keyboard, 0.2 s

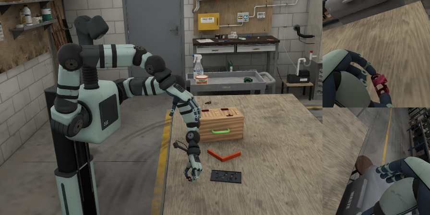R 61 419 1056, 0 100 0, 93 0 -38, 81, tips 13 -10 103, 18 89 104, 3 89 105, -11 90 102. L 87 836 1291, -38 90 -20, -46 1 89, 23, tips 14 -15 91, 14 -63 91, 5 -38 53, -9 -36 47. Base. Camera 892, -2 34 94, 100 5 0

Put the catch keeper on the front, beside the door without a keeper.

L> d13 r18 w42 q5 x15
